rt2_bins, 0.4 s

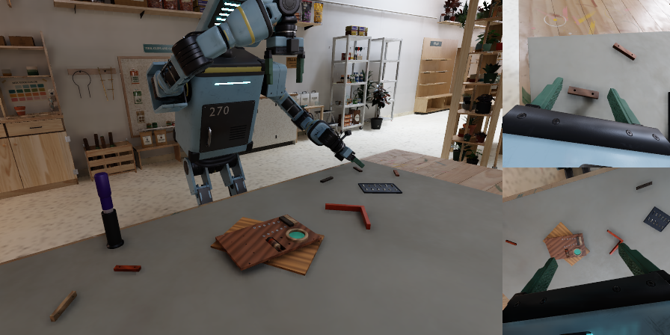R 498 -12 454, 0 0 -100, 0 100 0, 110. L 381 549 42, 31 70 -64, 91 -41 -1, 81. Base. Camera 1214 -612 472, -80 52 -31, 55 83 -3

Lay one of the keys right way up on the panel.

0 128 128 128 128 128 128 0 127 128 118 128 128 128 88 128 128 128
